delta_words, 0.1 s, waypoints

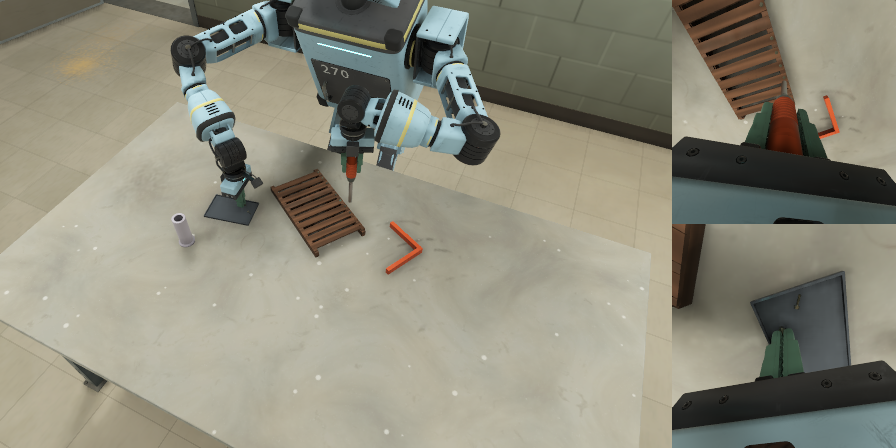R -300 1102 1024, -1 100 1, -32 0 -95, 2. L 43 904 971, 0 100 0, 100 0 -2, 30. Base. Camera 1118, 0 76 65, 100 0 0

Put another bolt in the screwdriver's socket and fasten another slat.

R up 6 tipaway 0 close 2 L left 5 near 10 tipaway 1 cw 2 tipleft 3 close 29 B500500500
